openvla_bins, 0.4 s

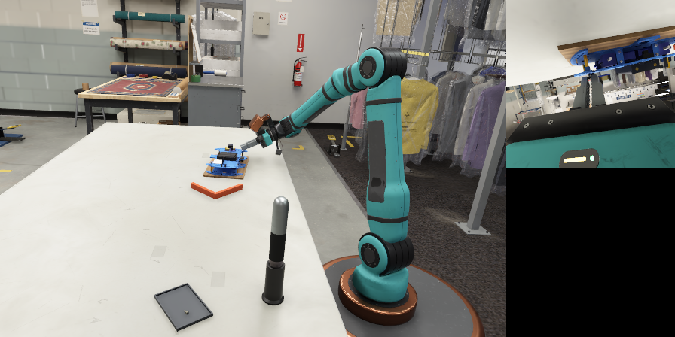R -41 -95 1643, -92 40 1, 14 34 -93, 6. Base. Camera 534, 5 -94 -34

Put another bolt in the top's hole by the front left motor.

128 129 128 128 128 129 0 128 128 128
